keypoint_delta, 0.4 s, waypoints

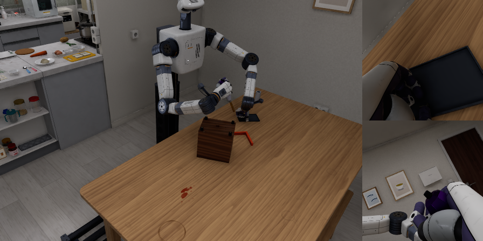R 255 666 1486, 14 10 99, 84 -55 -6, 0, tips 35 64 103, 19 38 68, 5 36 68, -9 32 64, -22 30 62. L 477 1064 1729, 19 98 -3, 23 -7 -97, 6, tips 18 -32 107, 18 -62 108, 6 -44 74, -10 -40 66, -21 -39 59. Base. Camera 1065, 1 53 85, 100 -2 0

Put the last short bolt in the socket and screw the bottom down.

R500499500500501499500501499t499501499i501509489m500509489r499512487l500509485 L500504500499500504501500496t500498499i501503499m500500501r500500499l500500500 B500501500
